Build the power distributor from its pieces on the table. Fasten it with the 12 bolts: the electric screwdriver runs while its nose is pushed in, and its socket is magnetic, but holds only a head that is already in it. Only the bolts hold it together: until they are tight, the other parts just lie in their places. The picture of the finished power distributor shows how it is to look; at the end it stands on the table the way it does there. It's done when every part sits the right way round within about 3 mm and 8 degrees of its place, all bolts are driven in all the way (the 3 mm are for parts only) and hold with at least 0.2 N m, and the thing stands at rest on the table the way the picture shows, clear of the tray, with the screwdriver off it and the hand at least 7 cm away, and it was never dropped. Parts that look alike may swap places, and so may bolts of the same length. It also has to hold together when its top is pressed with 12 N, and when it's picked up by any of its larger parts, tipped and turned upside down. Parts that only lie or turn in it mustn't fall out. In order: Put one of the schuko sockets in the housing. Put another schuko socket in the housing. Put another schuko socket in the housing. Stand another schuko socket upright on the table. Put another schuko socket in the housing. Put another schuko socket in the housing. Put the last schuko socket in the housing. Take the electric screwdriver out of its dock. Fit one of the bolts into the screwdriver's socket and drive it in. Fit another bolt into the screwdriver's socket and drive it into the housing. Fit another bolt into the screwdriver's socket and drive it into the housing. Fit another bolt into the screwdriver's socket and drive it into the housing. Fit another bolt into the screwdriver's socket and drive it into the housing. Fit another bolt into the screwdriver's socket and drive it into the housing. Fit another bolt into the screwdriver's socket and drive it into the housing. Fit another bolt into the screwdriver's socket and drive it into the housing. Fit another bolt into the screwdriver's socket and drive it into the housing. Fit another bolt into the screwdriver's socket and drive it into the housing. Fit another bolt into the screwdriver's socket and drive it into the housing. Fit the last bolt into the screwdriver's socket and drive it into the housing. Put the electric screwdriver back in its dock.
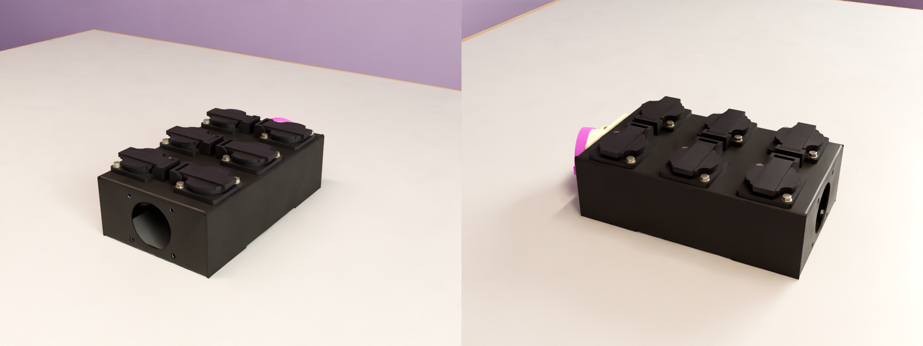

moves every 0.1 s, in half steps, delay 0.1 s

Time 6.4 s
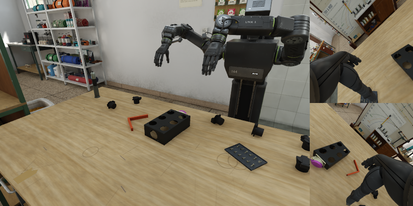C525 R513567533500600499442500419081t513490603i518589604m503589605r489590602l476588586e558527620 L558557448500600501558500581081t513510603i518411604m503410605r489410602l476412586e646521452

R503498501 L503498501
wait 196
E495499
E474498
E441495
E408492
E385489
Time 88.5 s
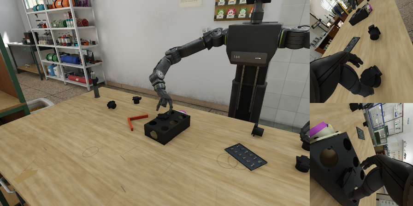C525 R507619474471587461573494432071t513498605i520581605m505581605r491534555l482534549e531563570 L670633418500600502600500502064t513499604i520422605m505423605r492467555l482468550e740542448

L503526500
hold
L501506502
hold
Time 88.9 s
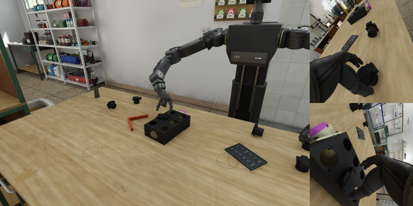C525 R507619474471588461573494432071t513498605i520581605m505581605r491534555l482534549e531563570 L670636418500600501600500502064t513499604i520422605m505423605r492467555l482468550e739543447

hold
Lt500497500i500502500m500501500
Lt500493500i500506500m500505500
hold
Lt499494500i500506500m500505500
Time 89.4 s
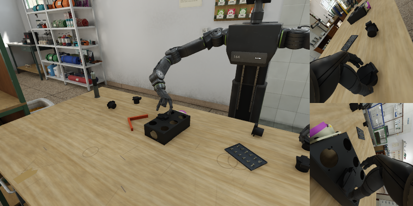C525 R507619474471587461573494432071t513498605i520581605m505581605r491534555l482534549e531563570 L670636418500600501600500502054t513494604i520427605m505426605r492467555l482468550e739543447

Lt499494500i500506500m500505500
Lt500495500i500506500m500505500
Lt500495500i500505500m500505500
Lt500501500i500501500m500505500
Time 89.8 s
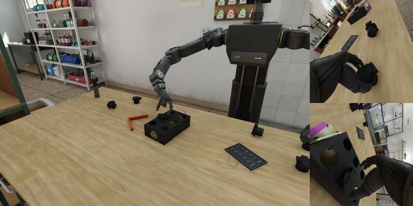C525 R507619474471587461573494432071t513498605i520581605m505581605r491534555l482534549e531563570 L670636418500600501600500502045t512490604i520433605m505433605r492467555l482468550e739543447

Lt500496500i500502500m500502500
L501498502t501487499i499506500m500505499r500499499l500499499
Lt502479497i499510499m500508498r500500497l501500498
Lt502478496i499510499m500509498
Lt501478495i499512498m500511497r500500498l501500498
Lm500512497r500500498l501500498
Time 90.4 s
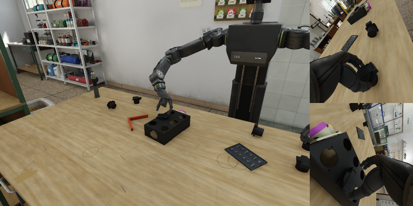C525 R507619474471587461573494432071t513498605i520581605m505581605r491534555l482534549e531563570 L670636418500600501600500502041t513487604i520433605m505432605r492467553l483467548e739543447

Lr500500498
Lr500500498l500500498
Lr500500498l500500498
Lr500500498
Lr500499498l500499498
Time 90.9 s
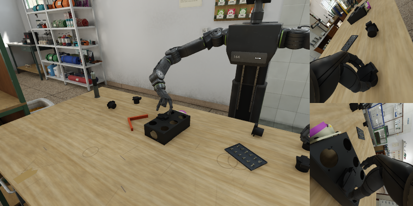C525 R507619474471587461573494432071t513498605i520581605m505581605r491534555l482534549e531563570 L670636418500600501600500502041t513487604i520434605m505433605r492466548l482467544e739543447

hold
hold
Lr500499499l500499499
hold
hold
Lr499499499l500499500
hold
hold
Lr500499500
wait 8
Lt502479496
hold
hold
hold
hold
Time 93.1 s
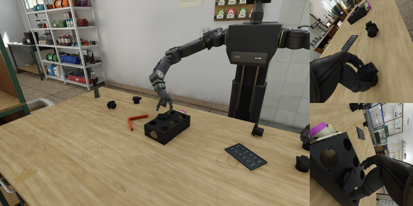C525 R507619474471587461573494432071t513498605i520581605m505581605r491534555l482534549e531563570 L670636418500600501600500502041t513487604i520434605m505433605r492464547l482465543e739543447

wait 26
Lt501479495
hold
hold
hold
hold
hold
hold
hold
hold
hold
hold
hold
hold
hold
L501492502
L500474503
L492450506
L482426516
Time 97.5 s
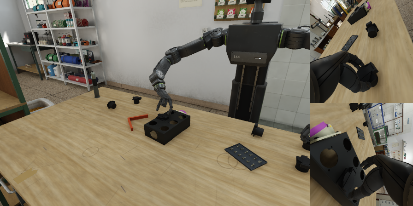C525 R507619474471588461573494432071t513498605i520581605m505581605r491534555l482534549e531563570 L670634418500600501600500502041t512487604i520434605m505433605r492464547l482465543e740542448

L467410526
L454402536
L448406537
L455420533i498512498
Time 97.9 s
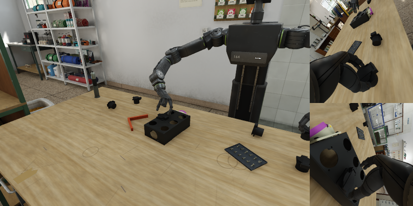C525 R507619474471587461573494432071t513498605i520581605m505581605r491534555l482534549e531563570 L664619422500600501600500502041t512487604i520434605m505433605r492464547l482465543e744539452

L467442526
L482466516
hold
hold
